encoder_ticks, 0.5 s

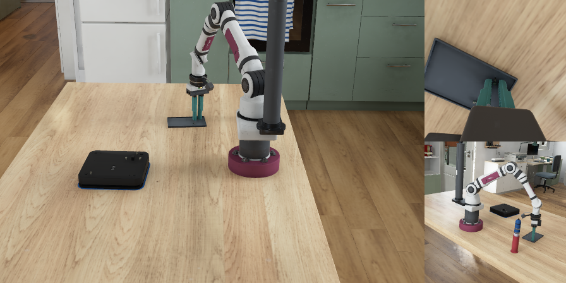R joints 64 49 94 -10 41 -14, 198 -404 16, 2 -3 -100, -88 -48 -1, 11. Camera 144 1802 893, 0 -91 -41, -100 0 1
2777,2606,3116,1932,2510,1891,11

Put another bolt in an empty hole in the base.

2777,2589,3160,1950,2451,1905,14
